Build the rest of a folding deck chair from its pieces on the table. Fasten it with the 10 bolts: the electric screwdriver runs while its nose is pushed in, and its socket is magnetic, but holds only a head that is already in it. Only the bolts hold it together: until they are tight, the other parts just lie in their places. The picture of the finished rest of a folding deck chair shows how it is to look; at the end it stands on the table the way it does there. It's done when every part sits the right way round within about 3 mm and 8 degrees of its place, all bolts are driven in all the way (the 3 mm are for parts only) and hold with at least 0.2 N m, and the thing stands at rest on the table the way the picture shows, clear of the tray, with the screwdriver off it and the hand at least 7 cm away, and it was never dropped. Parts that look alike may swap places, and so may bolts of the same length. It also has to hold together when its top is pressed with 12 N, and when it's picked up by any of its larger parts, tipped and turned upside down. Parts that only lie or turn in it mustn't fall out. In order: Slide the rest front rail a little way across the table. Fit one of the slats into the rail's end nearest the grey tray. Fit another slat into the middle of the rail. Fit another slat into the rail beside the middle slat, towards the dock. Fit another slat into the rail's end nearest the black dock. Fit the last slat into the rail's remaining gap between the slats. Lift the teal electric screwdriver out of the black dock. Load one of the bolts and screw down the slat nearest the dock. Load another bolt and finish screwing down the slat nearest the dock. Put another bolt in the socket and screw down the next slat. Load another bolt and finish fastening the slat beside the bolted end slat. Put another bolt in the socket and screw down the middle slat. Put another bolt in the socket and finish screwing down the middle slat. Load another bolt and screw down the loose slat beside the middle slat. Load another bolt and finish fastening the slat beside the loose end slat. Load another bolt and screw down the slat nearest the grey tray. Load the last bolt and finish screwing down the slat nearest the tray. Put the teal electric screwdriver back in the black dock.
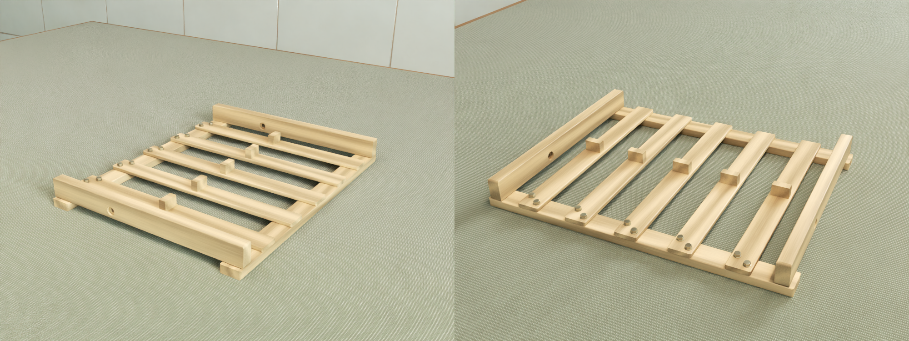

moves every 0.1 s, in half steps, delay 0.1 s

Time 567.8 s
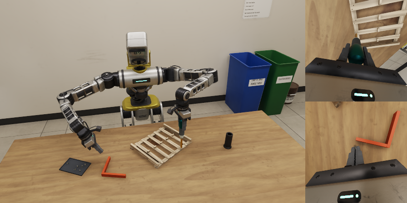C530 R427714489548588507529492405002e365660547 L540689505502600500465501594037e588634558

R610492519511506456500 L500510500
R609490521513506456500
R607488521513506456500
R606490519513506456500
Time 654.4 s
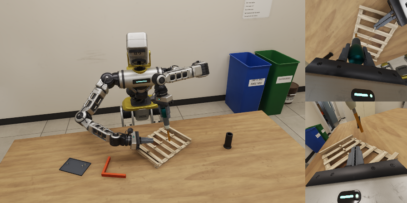C530 R498708502597519514514500401002e389690540 L516667504513598484433520571037e570619550

L448474487522528513500
L438488494516522510500
L436498504508512506500
L454506513
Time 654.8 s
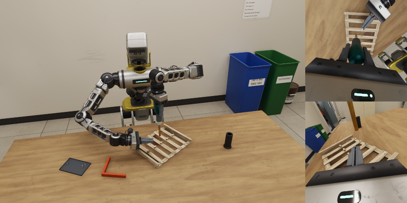C530 R498708502597519514514500401002e389690540 L506661501502600499448502585037e561619545

L480514515e496498500
L496512510
hold
hold
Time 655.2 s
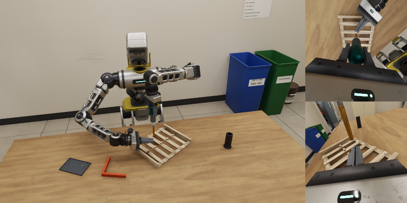C530 R498708502597519514514500401002e389690540 L499663504501600500449501586037e558619544

hold
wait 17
L498504498
L492512494
L490514492502502500500
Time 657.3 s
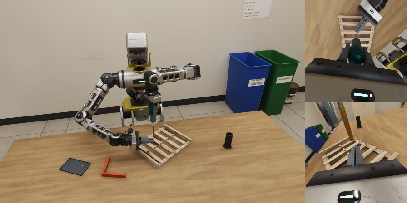C530 R498708502597519514514500401002e389690540 L499663504501600500449501586037e558620544

R500498500 L494510494
L500504498
L500502502
L500502502498496502500
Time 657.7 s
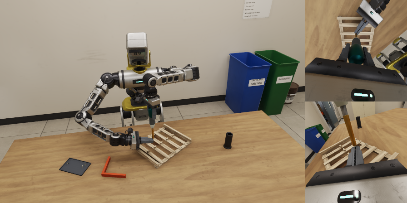C530 R498708502597519514514500401002e389690540 L498666502501600501450500587037e556621542

L500502500500492500500
L500502500500486500500
L498502502500480500500
L500502502500478500500
